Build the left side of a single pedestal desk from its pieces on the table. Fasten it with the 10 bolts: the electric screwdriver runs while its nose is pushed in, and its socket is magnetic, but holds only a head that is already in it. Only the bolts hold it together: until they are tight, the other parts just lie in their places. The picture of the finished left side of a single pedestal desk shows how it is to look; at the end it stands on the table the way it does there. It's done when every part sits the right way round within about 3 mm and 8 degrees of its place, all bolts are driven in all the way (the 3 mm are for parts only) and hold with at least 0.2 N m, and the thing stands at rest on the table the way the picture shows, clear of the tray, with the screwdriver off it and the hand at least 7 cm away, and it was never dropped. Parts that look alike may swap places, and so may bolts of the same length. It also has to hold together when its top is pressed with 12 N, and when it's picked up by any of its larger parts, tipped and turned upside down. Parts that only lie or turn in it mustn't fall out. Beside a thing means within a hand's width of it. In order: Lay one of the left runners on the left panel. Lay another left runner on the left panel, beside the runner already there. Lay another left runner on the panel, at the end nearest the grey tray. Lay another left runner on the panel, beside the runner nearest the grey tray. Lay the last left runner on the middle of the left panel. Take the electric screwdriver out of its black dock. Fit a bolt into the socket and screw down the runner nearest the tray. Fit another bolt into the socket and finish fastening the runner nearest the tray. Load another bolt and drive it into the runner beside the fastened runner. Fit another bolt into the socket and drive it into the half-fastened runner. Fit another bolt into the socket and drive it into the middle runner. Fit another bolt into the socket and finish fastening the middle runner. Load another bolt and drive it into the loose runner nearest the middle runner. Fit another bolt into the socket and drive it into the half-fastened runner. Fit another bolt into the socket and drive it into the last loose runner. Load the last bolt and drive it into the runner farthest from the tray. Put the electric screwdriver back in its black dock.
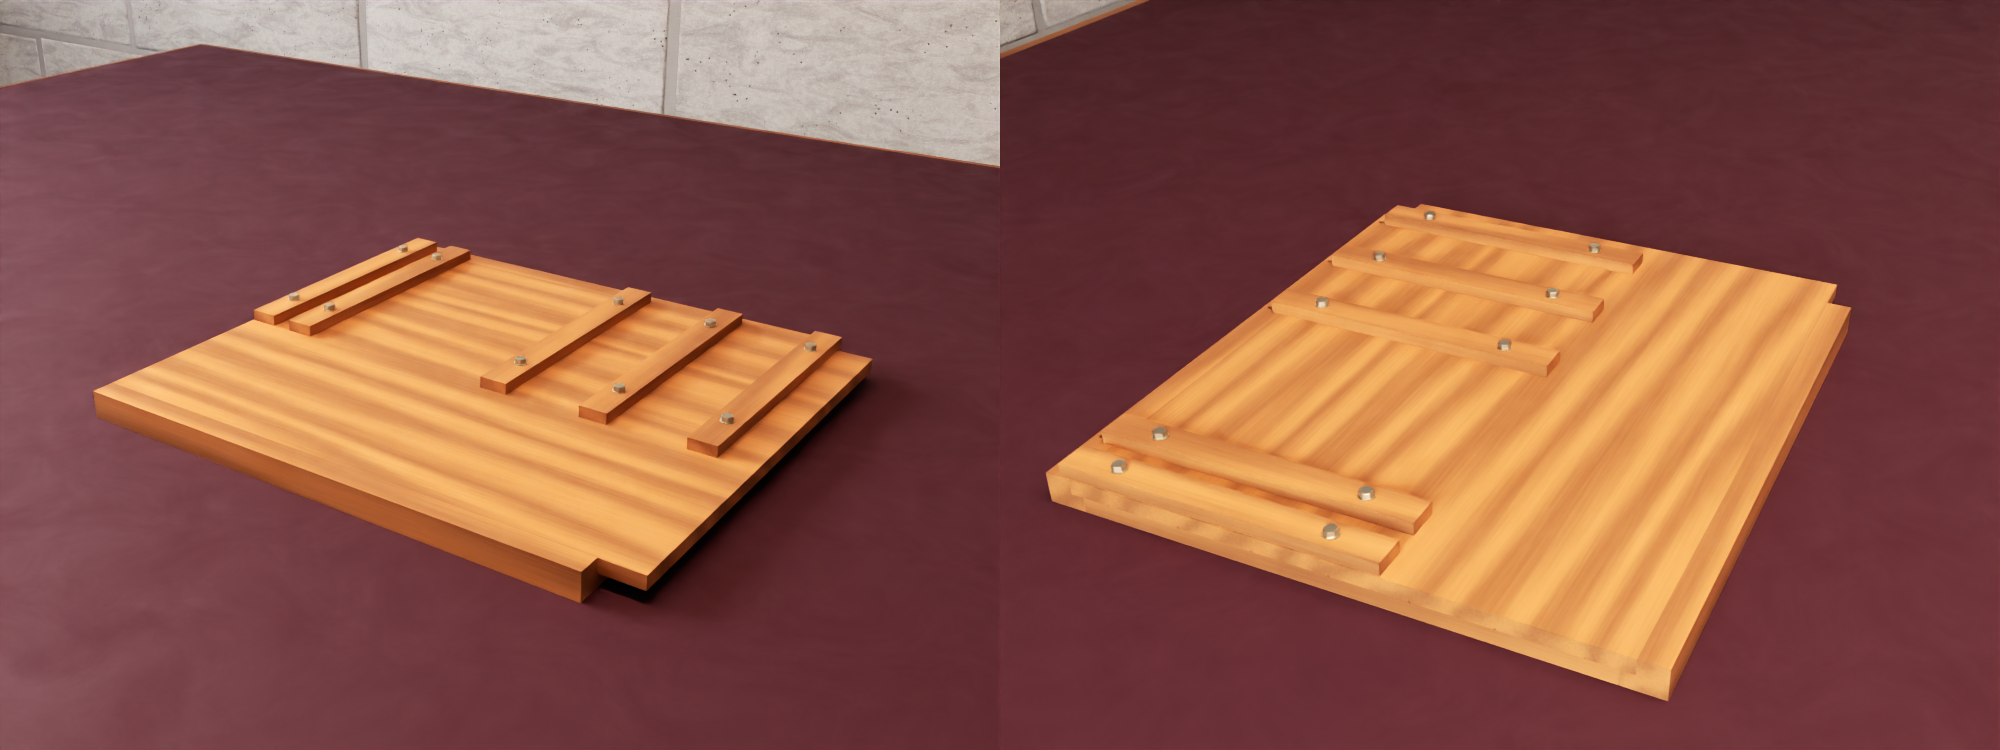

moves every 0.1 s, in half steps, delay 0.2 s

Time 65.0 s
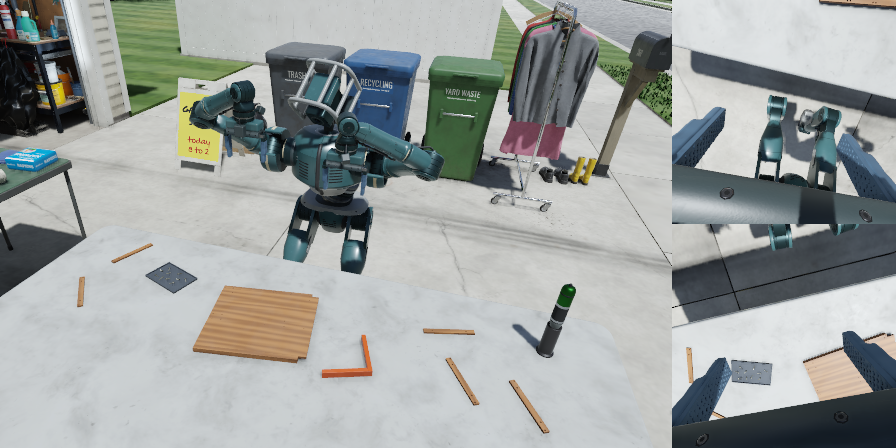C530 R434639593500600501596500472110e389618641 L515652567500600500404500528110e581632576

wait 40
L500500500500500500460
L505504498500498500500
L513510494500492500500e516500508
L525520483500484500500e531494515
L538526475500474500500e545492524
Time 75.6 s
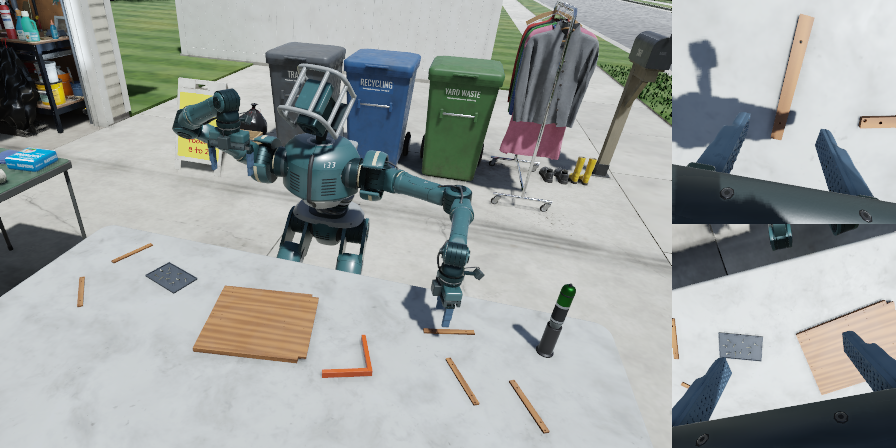C530 R427639566500600501596500472110e382618615 L588714492500600500500500400057e606656564

L515546501
L510544501
L504534499
L503522499
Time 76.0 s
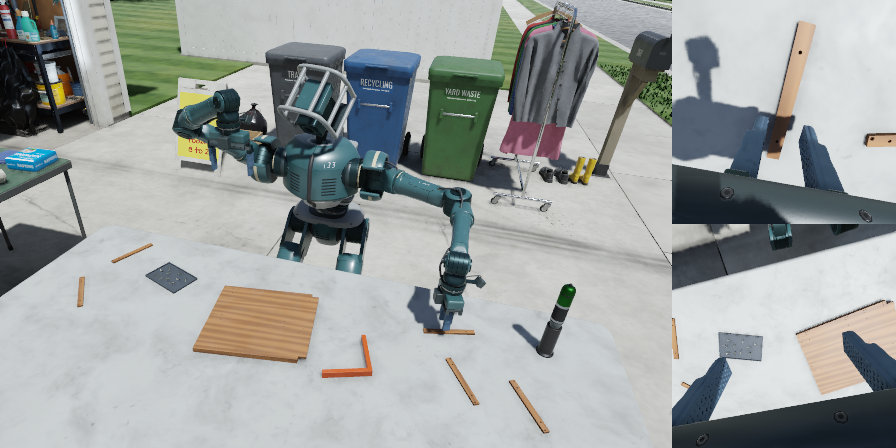C530 R427639566500600501596500472110e382618615 L591723492500600500500500400032e606659564

L500512500
L500508500
hold
L500500500
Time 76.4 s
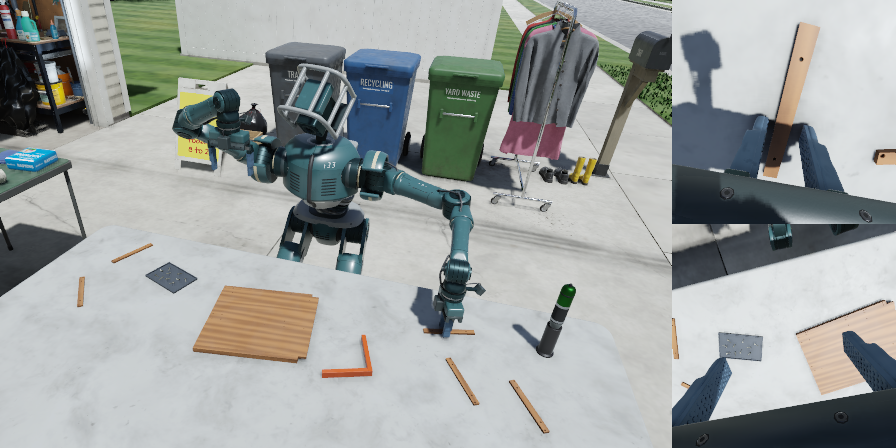C530 R427639566500600501596500472110e382618615 L592727492500600500500500400032e606660564

L500498500500500500468
hold
L500500500
hold
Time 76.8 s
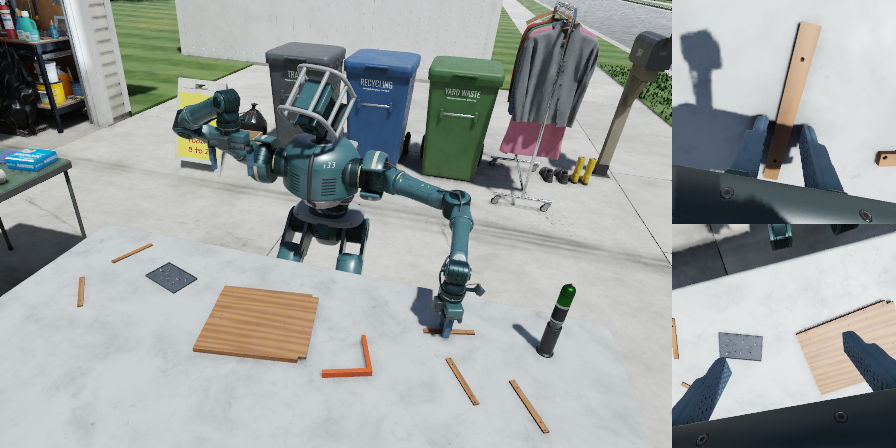C530 R427639566500600501596500472110e382618615 L592727492500600500500500400023e606660564

hold
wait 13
L500496500
L500488500
L497478501500502500500
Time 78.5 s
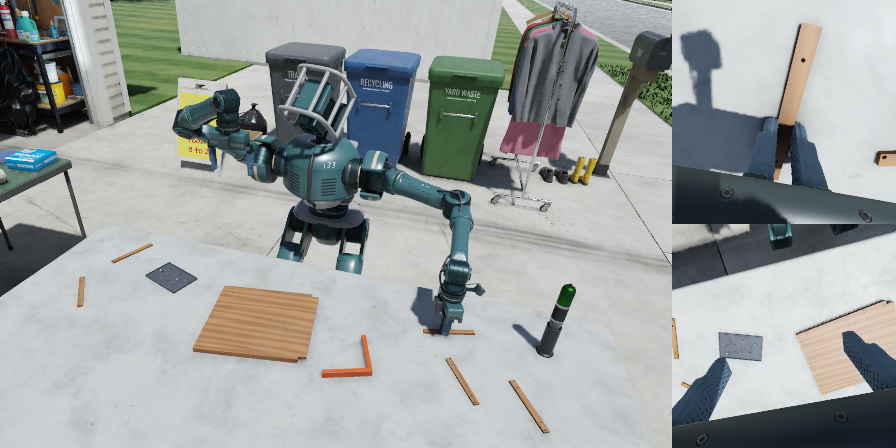C530 R427639566500600501596500472110e382618615 L592727492500600500500500400014e606660564

L495468502
L484462505500506500500
L468462508500512500500
L446470511500522500500
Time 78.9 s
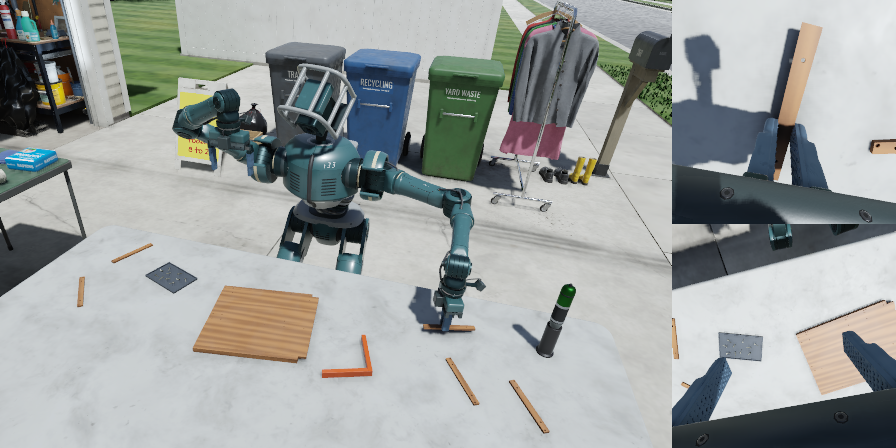C530 R427639566500600501596500472110e382618615 L590721493500600500497500400014e606658565

L424478512500528500500
L408488515500534500500
L400492521502538501500e481488481
L395494523502540501500
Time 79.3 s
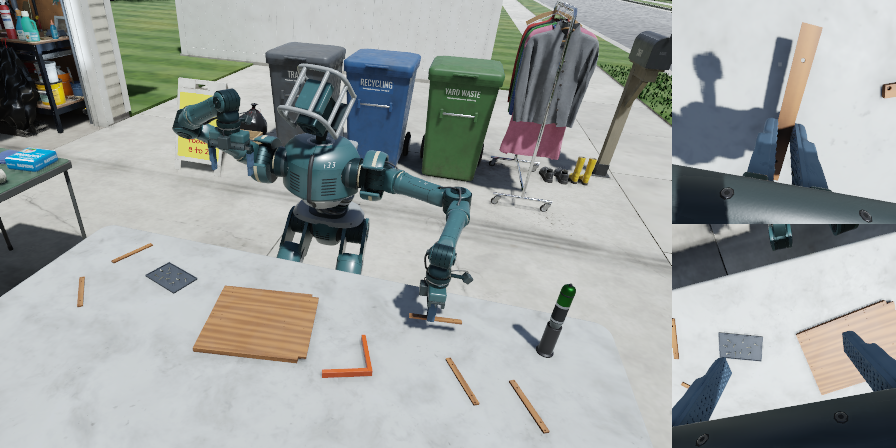C530 R427639566500600501596500472110e382618615 L575716495500600500478500402014e605657564

L397494524500540500500
L395498523500540500500
L393498523499540502500
L388500523501542503500e453490465
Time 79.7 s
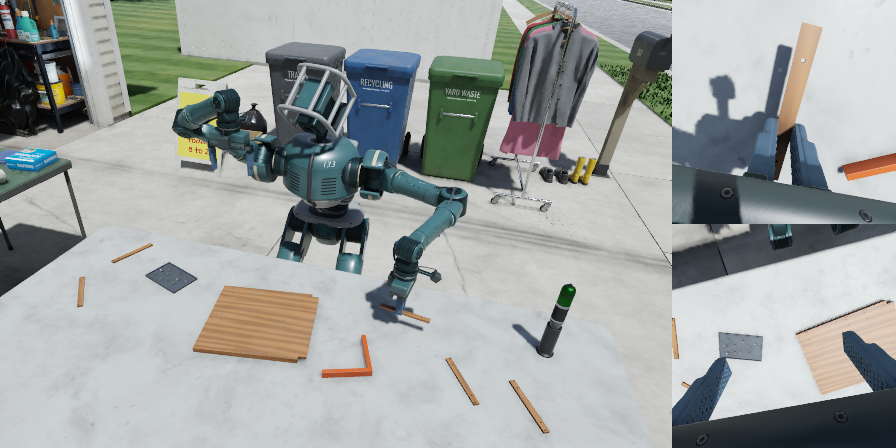C530 R427639566500600501596500472110e382618615 L553715500501600500450500413014e599655558

L386502524502544501500
L388498523500542500500
L391496522500540500500
L395496521500540500500
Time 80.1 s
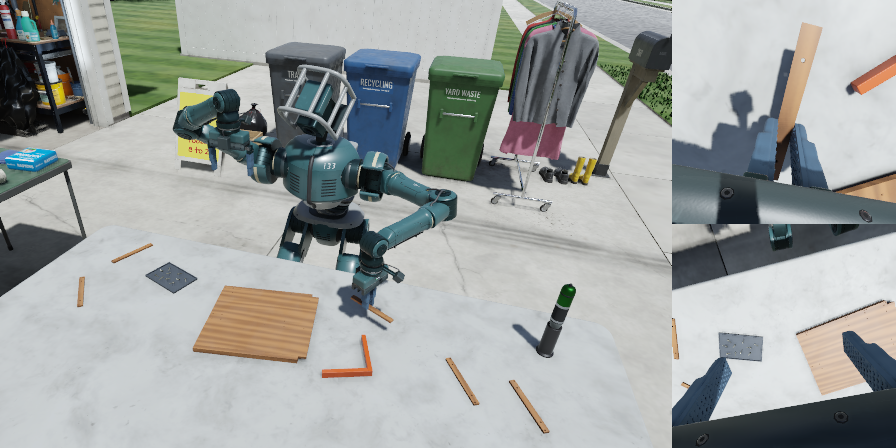C530 R427639566500600501596500472110e383619615 L529715505500600500426501433014e588654550

L398496520499540502500
L397496522499540502500
L394498525500540500500
L394498525500540500500e414492479
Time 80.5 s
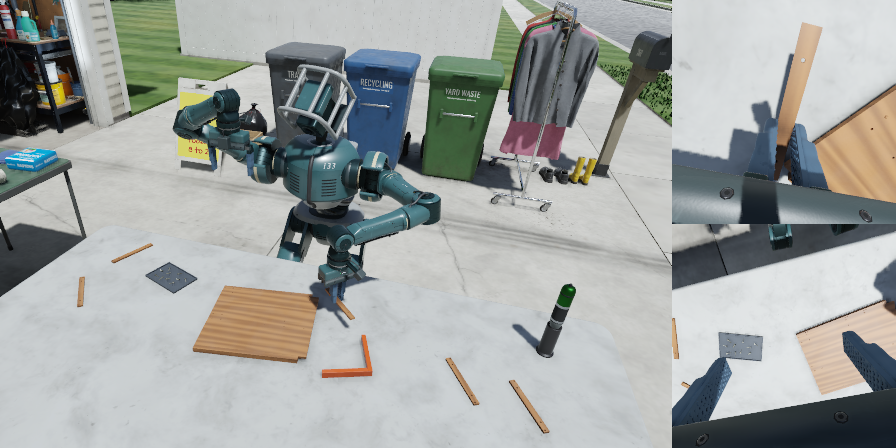C530 R427639566500600501596500472110e383619615 L507714509500600500409500458014e573653543

L394496525499540502500
L397494524499540502500
L399496523500538500500
L411498520500534500500
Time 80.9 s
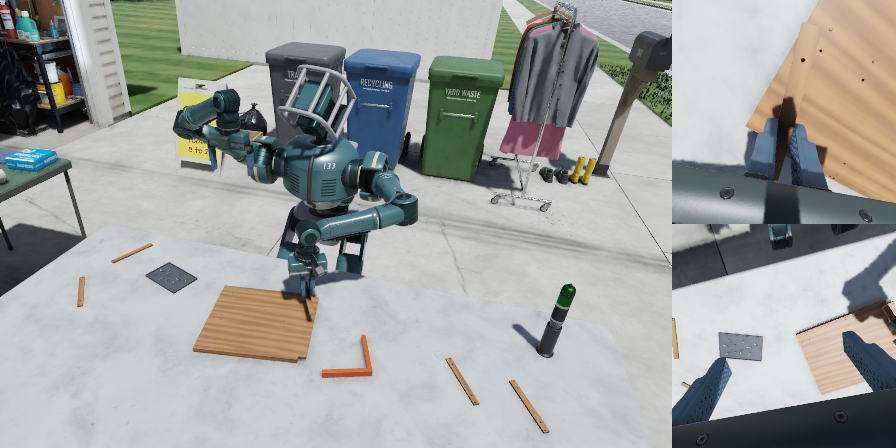C530 R427639566500600501596500472110e383619615 L484713514500600500401500487014e554652539

L426500517499528502500
L447498512499520502500
L466498505500514500500
L483500500
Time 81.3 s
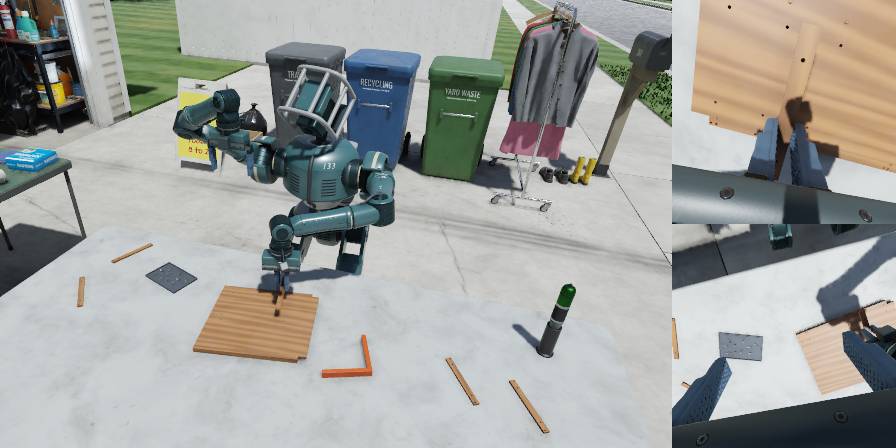C530 R427639566500600501596500472110e383619615 L468713518500600500400500508014e539653540

L494500500
hold
hold
hold
hold
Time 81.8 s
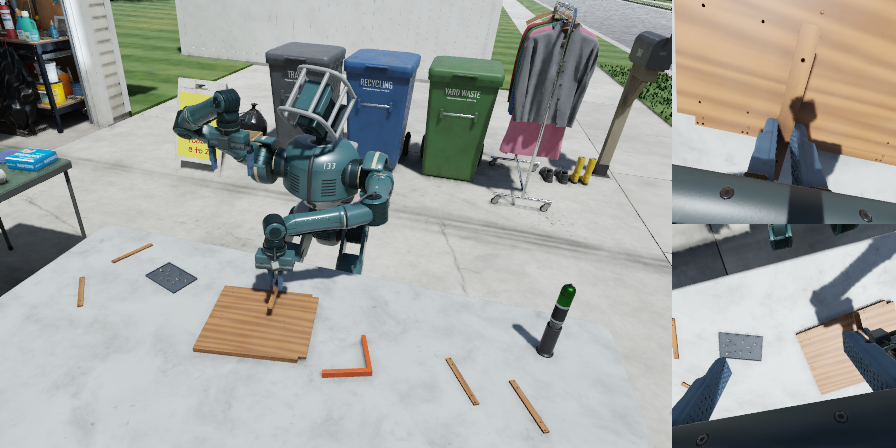C530 R427639566500600501596500472110e383619615 L465713518501600500401501511014e537654540

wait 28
L503502499
L506504494
L515508488
L525514481
L533522478499502502500
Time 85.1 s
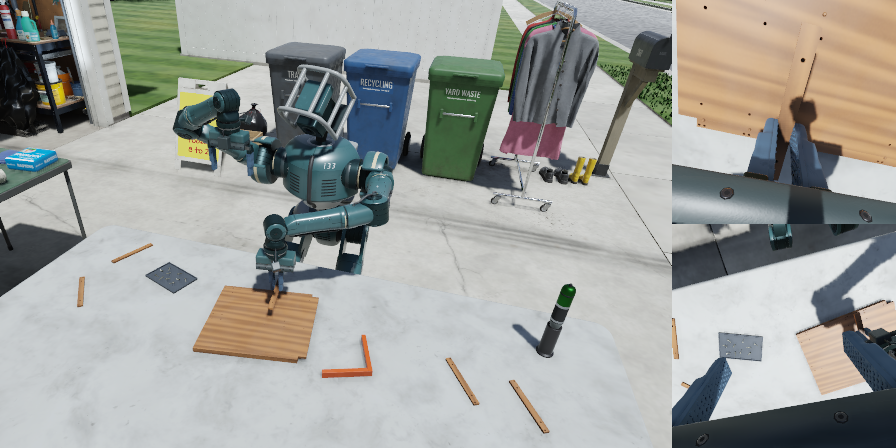C530 R427639566500600501596500472110e383619615 L467714517501600500401501511014e538654540

L533526478
L531528479
L520526484
L512522489
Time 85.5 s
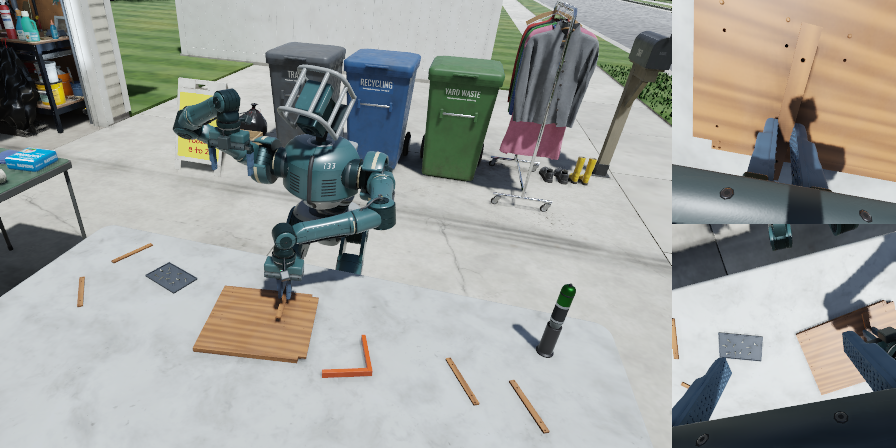C530 R427639566500600501596500472110e383619615 L474719512500600500401500512014e543657539

L506516496
L503508499
hold
hold
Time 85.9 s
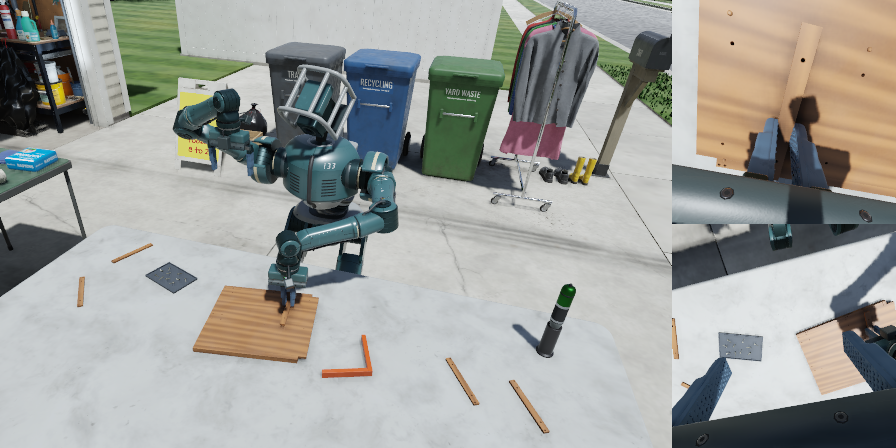C530 R427639566500600501596500472110e383619615 L475722511500600500401500512014e544659539

hold
L500500500
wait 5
L500502500
L500506500
L502508501
L503508499
L502504501
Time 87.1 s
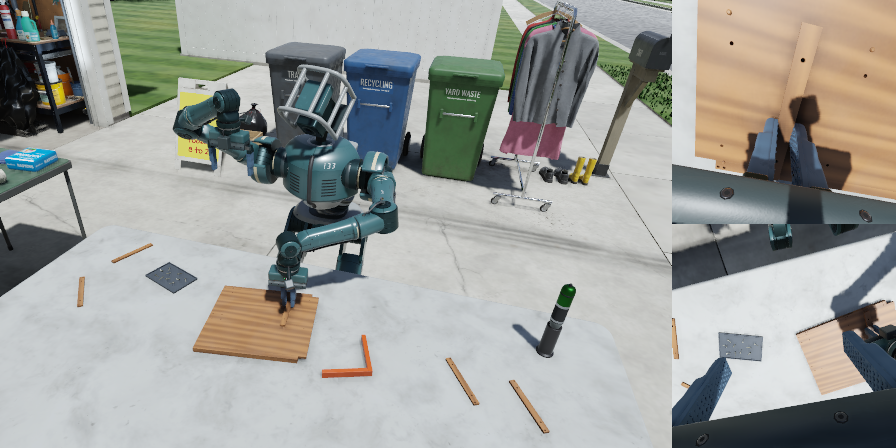C530 R427639566500600501596500472110e383619615 L475723511500600500401500512014e545659539

L499504502
L497504501
L496502499
L497504497498500499500
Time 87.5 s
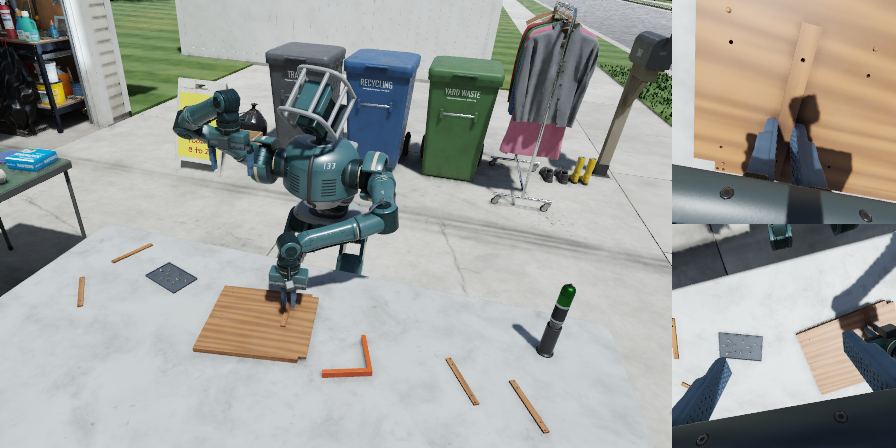C530 R428639566500600501596500472110e383619615 L476724511500600500401500512014e544659539

L499504496
L501504496
L503506499
hold
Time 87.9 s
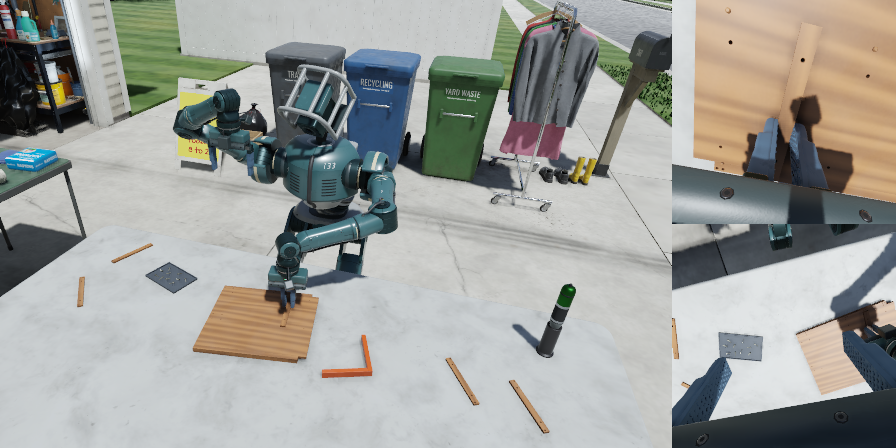C530 R427639566500600500596500472110e383619615 L475724511500600500401500512014e544659539

L501508498
hold
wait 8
L501508498500500500514
L501508498500500500508
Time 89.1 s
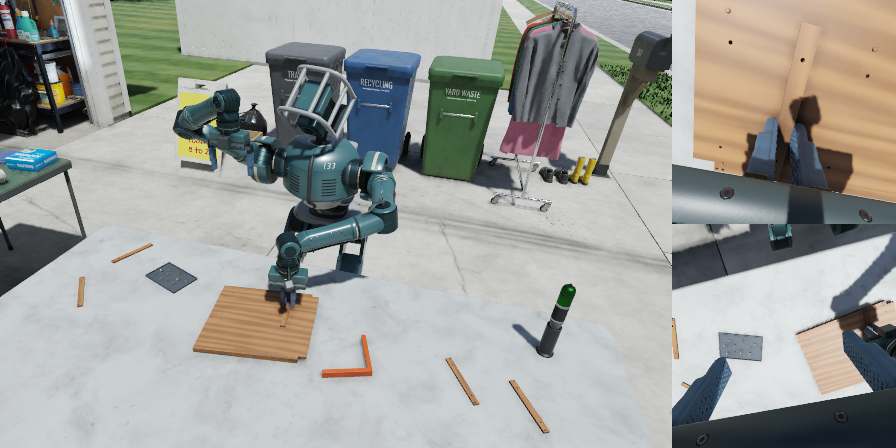C530 R427639566500600500596500472110e383619615 L475724511500600500401500512014e544659539

hold
hold
L500498500
L500490500
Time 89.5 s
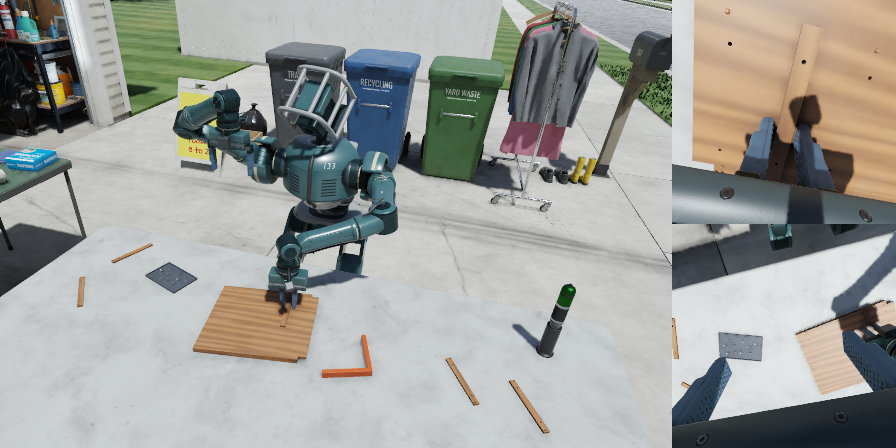C530 R427639566500600501596500472110e383619615 L476725511500600500401500512022e544660539

L502478501
L502470501
L500466500
L500462500
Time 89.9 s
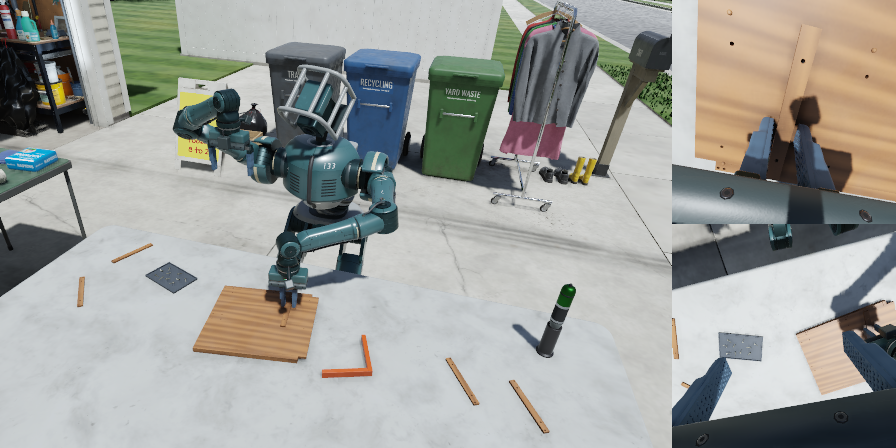C530 R427639566500600501596500472110e383619615 L476722511500600500401500512022e545658539

L500460500500500500538
L501464498
L499474497
L498488499
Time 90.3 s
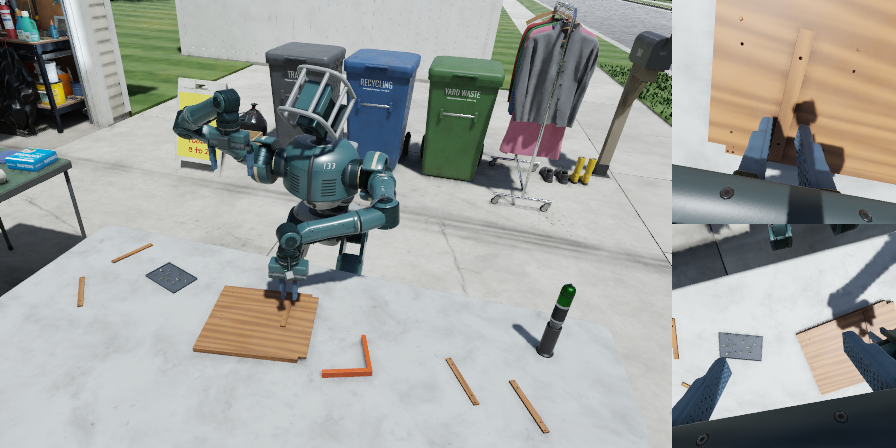C530 R427639566500600501596500472110e383619615 L476713511500600499401500512033e545654539

hold
hold
hold
hold
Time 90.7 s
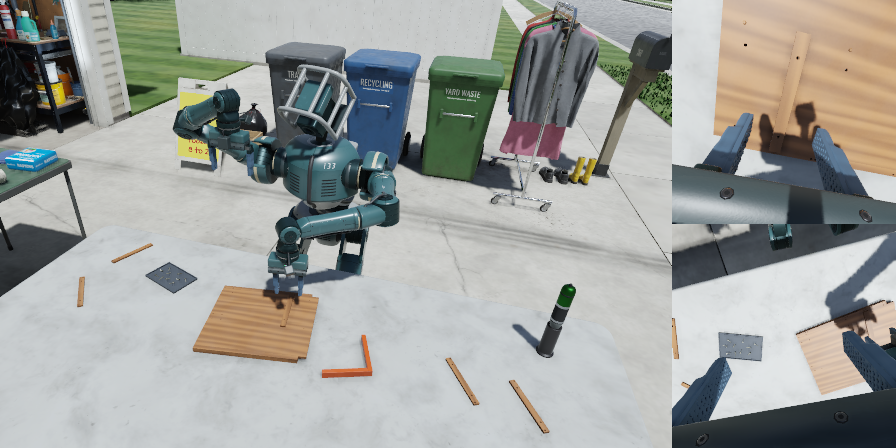C530 R427639566500600501596500472110e383619615 L476711510500600499401500512060e545653539

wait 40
R500500500500500500460 L502500501
R493504502e494496506 L507498504500496500500
R486512504500502500500 L516494508500490500500
R472524507500504500500e481500530 L533490515500482500500
R457536509500506500500e478500545 L551488524500472500500
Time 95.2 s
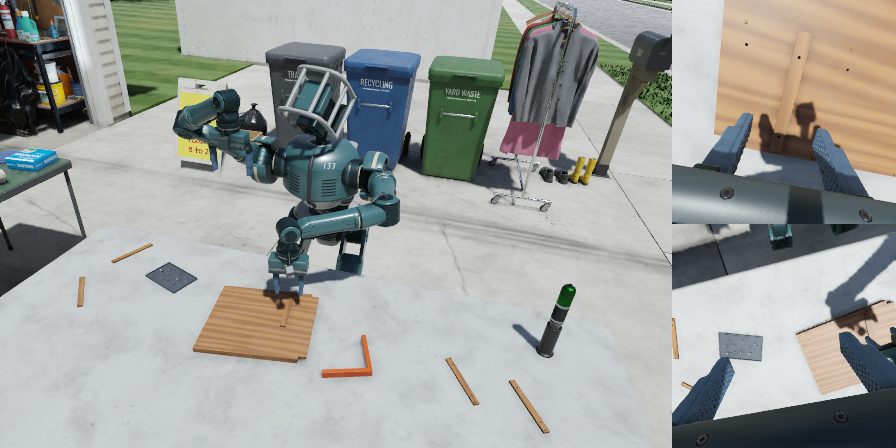C530 R427639566500600500596500471095e381619616 L477711511500600499400500509060e547652539

R440544513500508500500e471504560 L569482532500462500500
R427554515500508500500e463522557 L580476538500454500500
R419562515500508500500 L589472543502450501500
R414564515500510500500 L592474546503448499500
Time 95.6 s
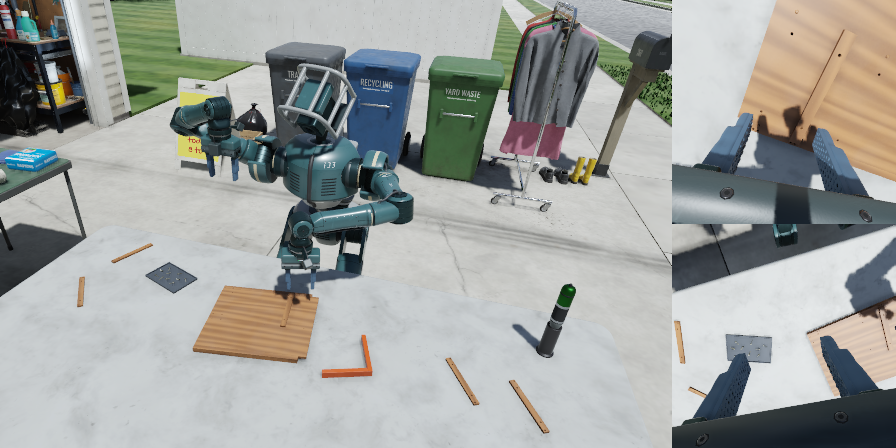C530 R416647568500600501594500467070e375621627 L489708517500600499401500487060e562649541

R416564516500510500500 L594476547503446499500e593482536
R421562515500510500500 L596476548503446499500
R421564515499510502500e474546544 L596474546500446500500
R419564515499510502500 L595474545500446500500
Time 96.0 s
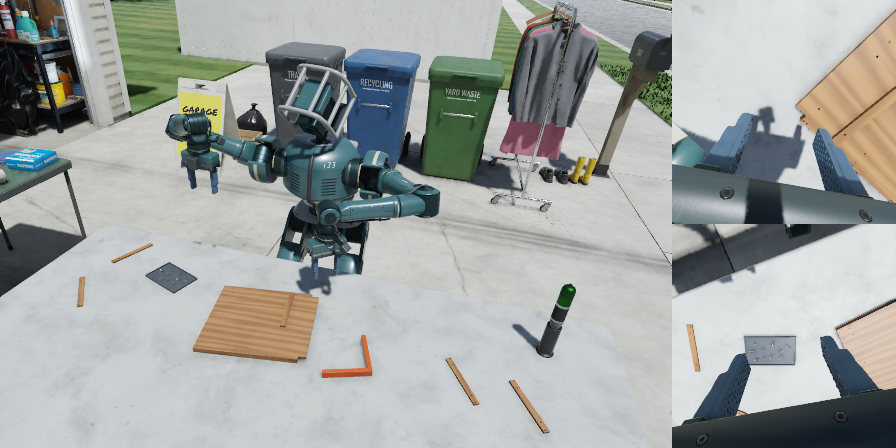C530 R398661572501600500592500460070e367633636 L508702527500600500414500450060e583646548

R416566516500510500500 L591474544503448499500
R418564516502510501500 L582474539503454499500
R416562516500510500500 L569478532503462499500
R418562518499510502500 L552486526501470498500
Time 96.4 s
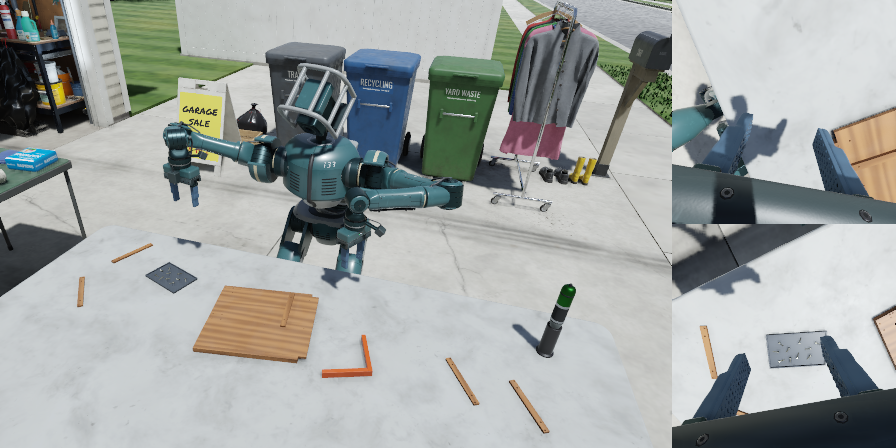C530 R381675575501600501589500454070e363643645 L528697536500600500439500421060e601647561

R415566520499512502500 L533492515501480498500
R415566520500510500500 L519496506500490500500
R414566517500510500500
R414566515499510502500 L502500501
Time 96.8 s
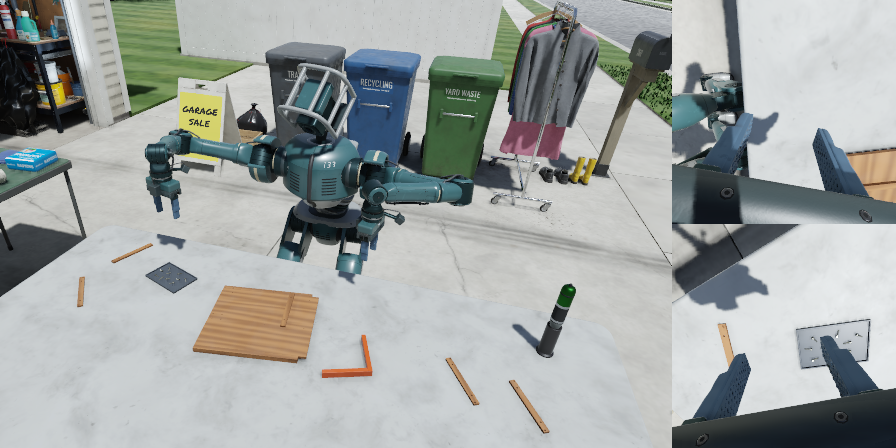C530 R363689579501600500585500447070e361651653 L538694541500600500455500411060e607649567

R416564516499510502500
R418564516499510502500 L500500500
R431556517500510500500
R445546513500508500500
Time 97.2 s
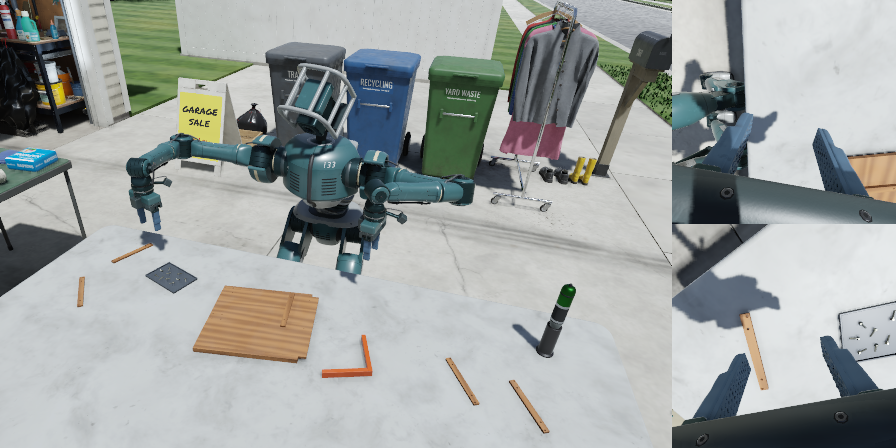C530 R345703582501600500581500441070e361655655 L538694542500600500456500410060e608649568

R461530508
R475518504499502502500
R487508500
hold
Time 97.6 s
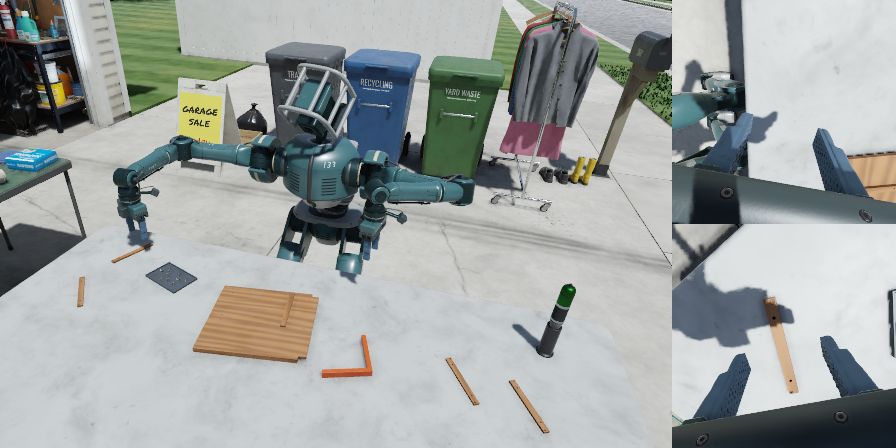C530 R334712585501600501578500437070e361656655 L538694541500600500456500410060e607649568

R500500500
hold
hold
hold
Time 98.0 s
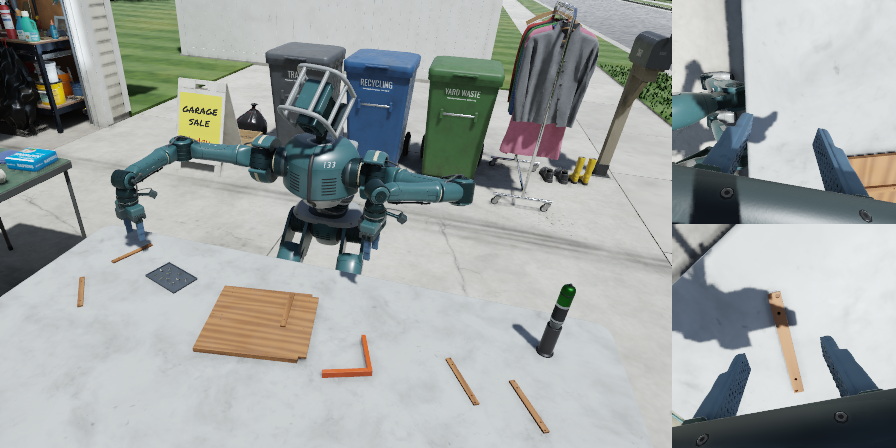C530 R333713585500600500578500437070e361656655 L538694541500600500456500410060e607649568

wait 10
R502504501500500500462
R505510504
R508520509
R512534515
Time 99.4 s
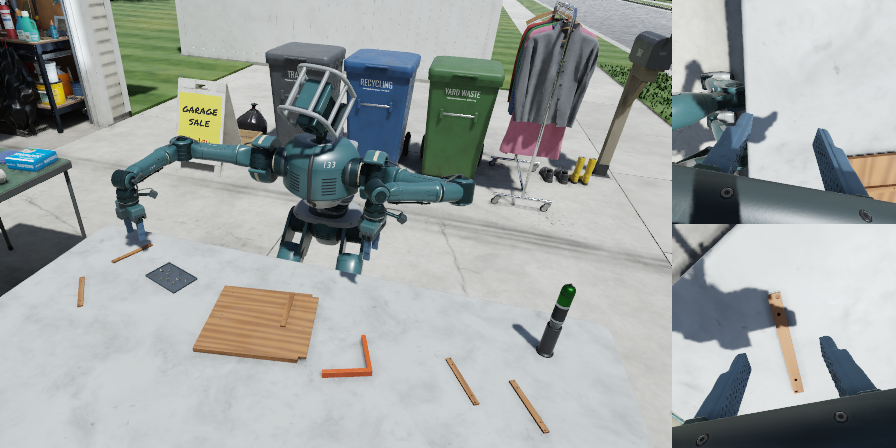C530 R334713585500600500577500437059e361657655 L538694541500600500456500410060e607649568

R513544517
R511548517
R509542511
R504534506
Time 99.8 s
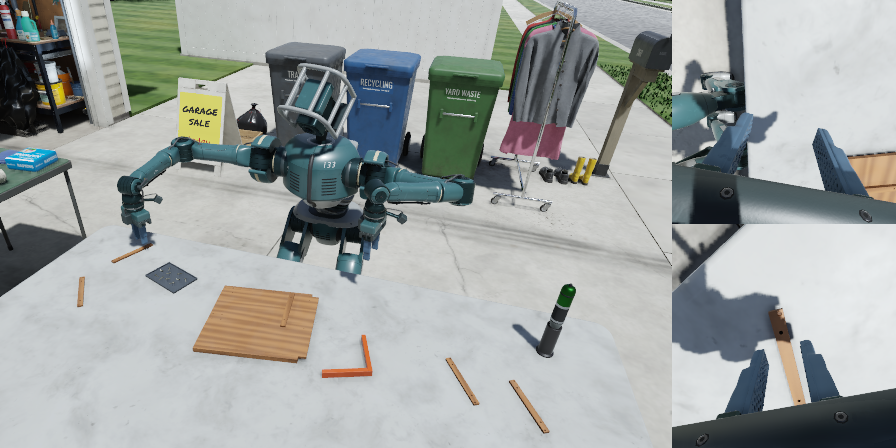C530 R336722588500600500577500437032e361659659 L538694541500600500456500410060e607649568

R502524501
R500516500
R500508500
hold
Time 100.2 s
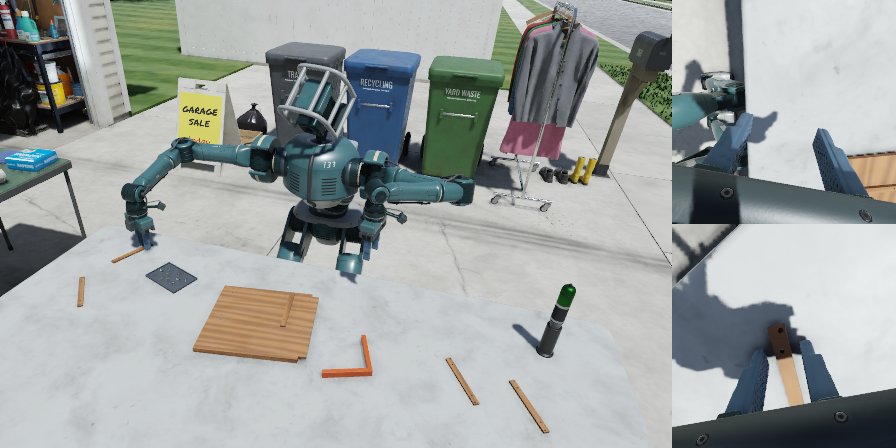C530 R337728589500600501577500437032e361660659 L538694541500600500456500410060e607649568

hold
R500500500500498500468
hold
R500500500500500500500
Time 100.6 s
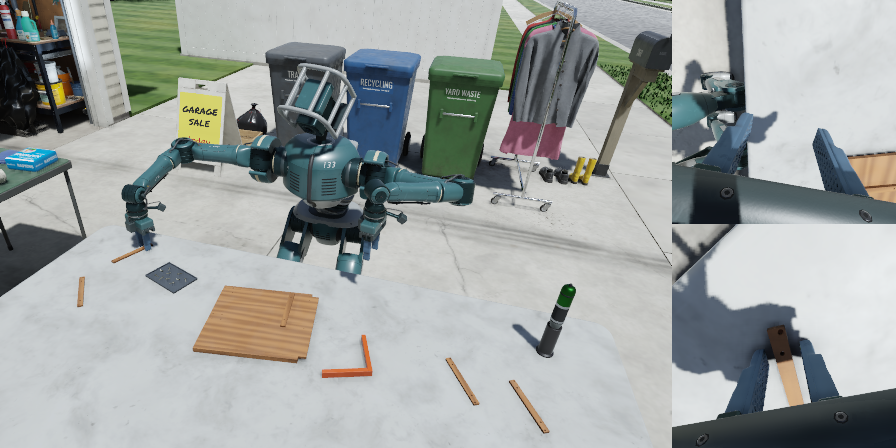C530 R337728589500600500578500437028e361660659 L538694541500600500456500410060e607649568

hold
hold
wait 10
R500498500 L498500499502500501480
R500492500 L490498499504498508500
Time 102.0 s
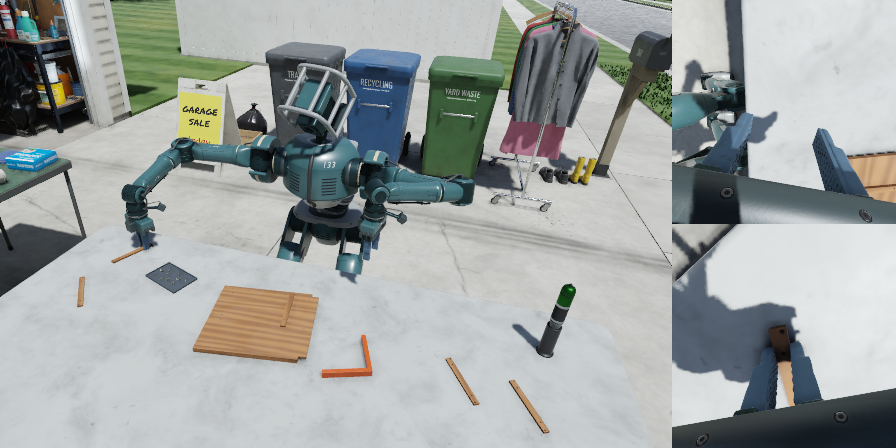C530 R337728589500600500578500437014e361660659 L538694541500600500456500410060e607649568

R500484500 L477496499506498515500
R502472501 L461496497507496528500
R509464499499502497500 L445494494512496540500
R522458493498506493500 L433488492516494552500
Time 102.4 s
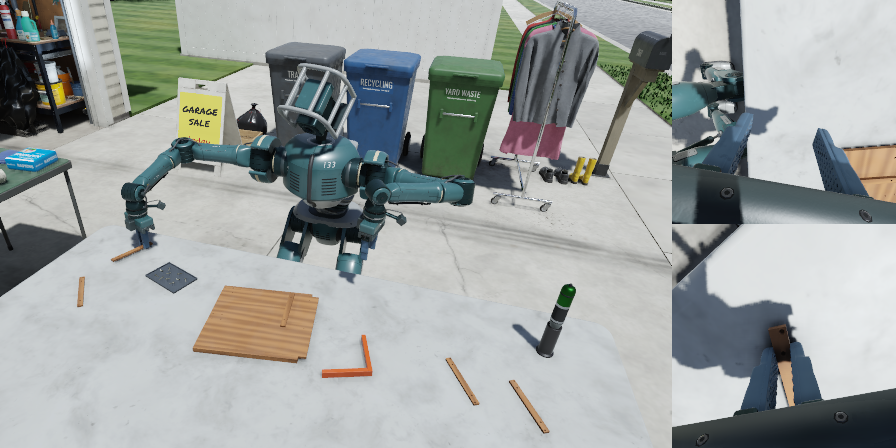C530 R337725589500600500578500437014e361660660 L533693541489599504457498410060e608650568

R537456485498510487500 L420484492520494560500
R557458475498514480500 L412482491522494565500
R579464468496518473500 L406480489525494570500e501520498
R595468465496524469500 L407476487526494572500
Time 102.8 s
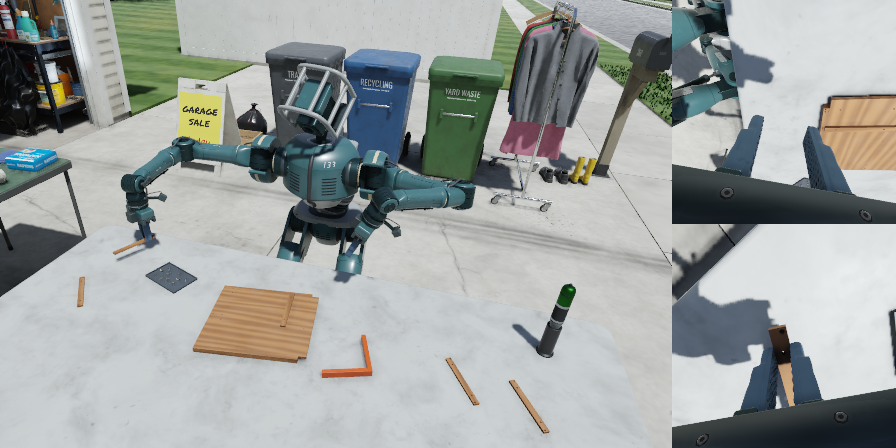C530 R345716586509600498573492432014e361659659 L517691539450585515462495407040e609654568

R603468464495526465500 L407474487526494572500
R607470460496526463500e500488487 L410472486529494571500
R605470458498524461500 L417472484527496569500
R603468457500524462500 L429474486524496561500
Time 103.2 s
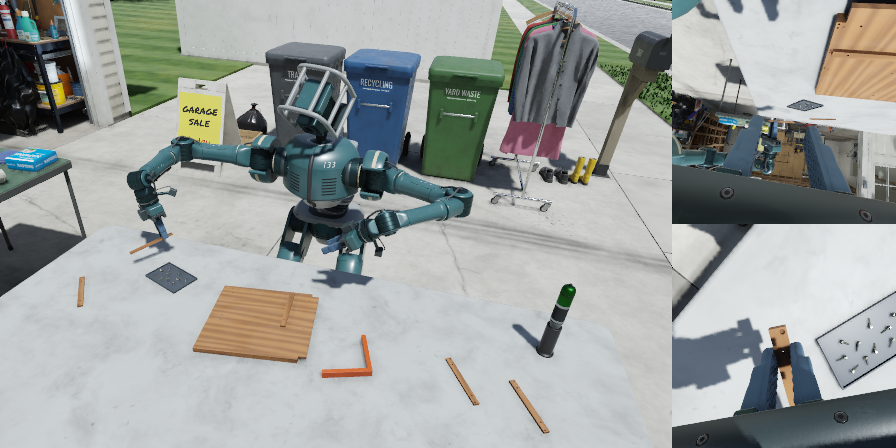C530 R366709579532594492555475421014e361657657 L497686537414545526469496405040e606660565

R605468458501524460500 L440480490520498551500
R605468460503522461500 L458484494515498537500
R600470460504522463500e500488477 L474488495511498525500
R601470458506520464500 L486492497506500515500
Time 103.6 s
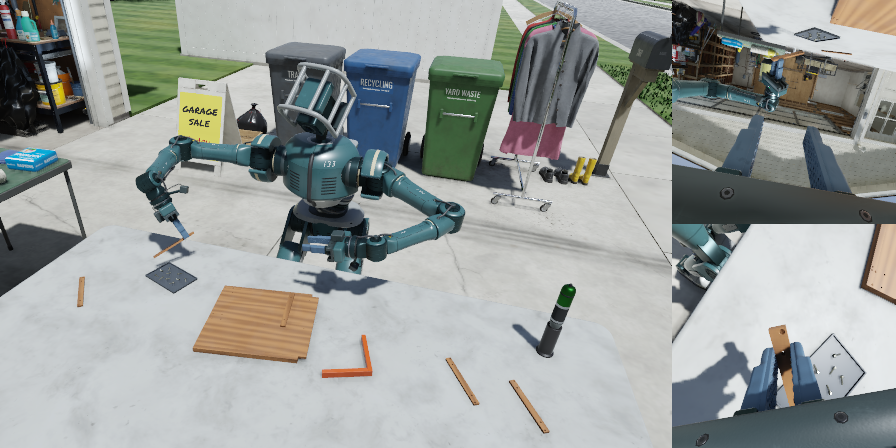C530 R388702570555583486532464413014e361656653 L485681534404507528472499404040e600671559

R601468458507520460500
R601470458508520458500e502494469
R603468459508518458500
R599466458509516461500
